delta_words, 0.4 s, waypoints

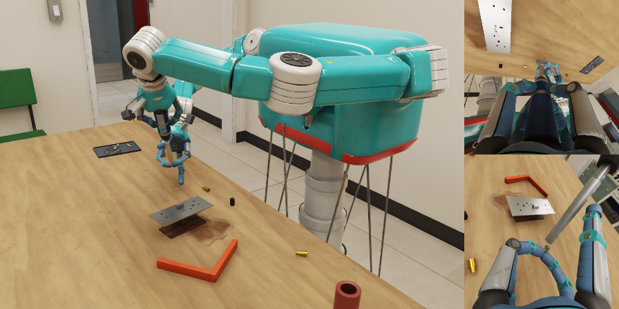R -159 459 1023, -3 50 -86, -97 20 15, 0, tips 0 -5 111, 85 0 118, 0 7 112, -75 0 122. L -162 307 935, 2 86 51, -98 13 -18, 24, tips 0 17 122, 19 0 122, 0 -20 122, -19 0 122. Base. Camera 1315, 0 38 92, 100 -1 0

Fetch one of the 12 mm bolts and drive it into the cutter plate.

R up 1 away 1 open 1t500505496i500500499m500490491r500500500 L left 1 down 3 away 4 tipaway 0 close 15t499475484i465496474m497541460r540497464 B500500500
